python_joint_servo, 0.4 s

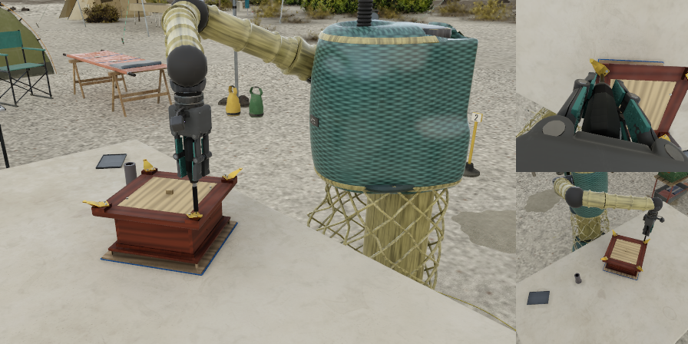R joints 114 -3 77 85 -65 -79 41, 634 312 267, 0 1 -100, 68 -73 0, 29. Torso joints 584. Base. Camera 788 1321 661, -27 -89 -37, -96 30 -1
arm.servo_j([1.986, -0.058, 1.349, 1.488, -1.132, -1.373, 0.710])
arm.gripper.move(0.029)
torso.move(0.584)
base.move(0.000, 0.000, 0.000)

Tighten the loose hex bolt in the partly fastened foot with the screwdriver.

arm.servo_j([1.979, -0.059, 1.341, 1.489, -1.136, -1.364, 0.710])
arm.gripper.move(0.000)
